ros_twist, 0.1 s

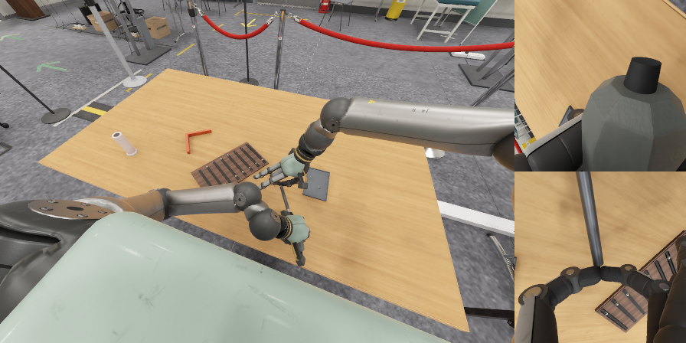R 448 58 102, -23 29 -93, -42 83 36, 0, tips 0 -8 129, 23 86 141, 0 6 130, -23 90 139. L 332 -75 51, 33 -56 -76, -38 66 -65, 0, tips 0 4 140, 23 33 49, 0 18 74, -23 33 49. Base. Head 20 55. Camera 122 26 641, 54 20 -82, 35 -94 0

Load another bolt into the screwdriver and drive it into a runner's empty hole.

right_twist: {linear: {x: 0.008, y: -0.006, z: -0.002}, angular: {x: 0.00, y: 0.00, z: 0.00}}
right_gripper: {position: 0.000}
right_thumb: {thumb_x: 0.000, thumb_y: 0.000, thumb_z: 0.000}
right_index: {index_x: 0.000, index_y: 0.000, index_z: 0.000}
right_middle: {middle_x: 0.000, middle_y: 0.000, middle_z: 0.000}
right_ring: {ring_x: 0.000, ring_y: 0.000, ring_z: 0.000}
left_twist: {linear: {x: 0.002, y: 0.012, z: -0.007}, angular: {x: 0.15, y: 0.06, z: -0.01}}
left_gripper: {position: 0.000}
left_thumb: {thumb_x: 0.000, thumb_y: 0.000, thumb_z: 0.000}
left_index: {index_x: 0.000, index_y: 0.000, index_z: 0.000}
left_middle: {middle_x: 0.000, middle_y: 0.000, middle_z: 0.000}
left_ring: {ring_x: 0.000, ring_y: 0.000, ring_z: 0.000}
cmd_vel: {linear: {x: 0.000, y: 0.000}, angular: {z: 0.00}}
head: {pan: 0.00, tilt: 0.00}
